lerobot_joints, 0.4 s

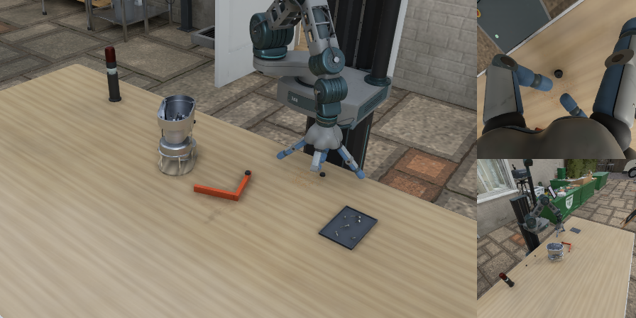R joints 54 -114 38 113 0 29 46, 335 181 22, 0 0 -100, 97 25 0, 24, tips 0 -21 128, 124 0 139, 0 22 128, -124 0 138. Torso joints 582. Base. Camera 1530 742 888, -68 -49 -54, -60 80 3
{"j1.pos": 53.6, "j2.pos": -114.4, "j3.pos": 38.4, "j4.pos": 112.6, "j5.pos": 0.2, "j6.pos": 29.1, "j7.pos": 46.0, "grip.pos": 15, "thumb_x.pos": 0.0, "thumb_y.pos": -21.3, "thumb_z.pos": 127.6, "index_x.pos": 123.6, "index_y.pos": 0.0, "index_z.pos": 138.6, "middle_x.pos": 0.0, "middle_y.pos": 21.7, "middle_z.pos": 127.7, "ring_x.pos": -123.8, "ring_y.pos": 0.0, "ring_z.pos": 138.3, "t1.pos": 581.6, "forward.pos": 0.0, "left.pos": 0.0, "turn_left.pos": 0.0}

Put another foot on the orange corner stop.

{"j1.pos": 52.8, "j2.pos": -114.5, "j3.pos": 40.8, "j4.pos": 112.1, "j5.pos": 0.0, "j6.pos": 26.9, "j7.pos": 46.8, "grip.pos": 15, "thumb_x.pos": 0.0, "thumb_y.pos": -20.9, "thumb_z.pos": 127.6, "index_x.pos": 123.9, "index_y.pos": 0.0, "index_z.pos": 138.2, "middle_x.pos": 0.0, "middle_y.pos": 21.8, "middle_z.pos": 127.6, "ring_x.pos": -123.5, "ring_y.pos": 0.0, "ring_z.pos": 138.9, "t1.pos": 581.7, "forward.pos": 0.0, "left.pos": 0.0, "turn_left.pos": 0.0}
